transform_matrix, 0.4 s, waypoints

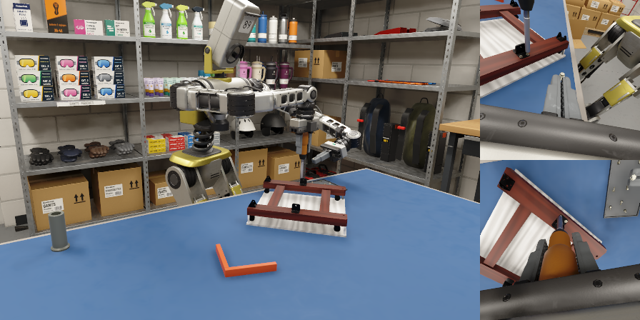R 431 26 189, 0 1 -100, 26 97 1, 35. L 418 171 116, -42 -83 -36, -89 46 -2, 2. Base. Camera 1036 -1170 507, -58 77 -26, 80 60 1
right matrix: -0.966 0.258 0.003 0.431 0.258 0.966 0.007 0.026 -0.001 0.007 -1.000 0.189; gripper: 0.035
left matrix: -0.177 -0.889 -0.422 0.418 -0.309 0.457 -0.834 0.171 0.934 -0.017 -0.356 0.116; gripper: 0.002
base: 0.000 0.000 0.000

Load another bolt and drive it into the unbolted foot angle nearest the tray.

right matrix: -0.966 0.257 0.002 0.414 0.257 0.966 0.005 0.043 -0.001 0.006 -1.000 0.235; gripper: 0.000
left matrix: -0.053 -0.964 -0.259 0.403 -0.208 0.264 -0.942 0.113 0.977 0.004 -0.214 0.110; gripper: 0.000
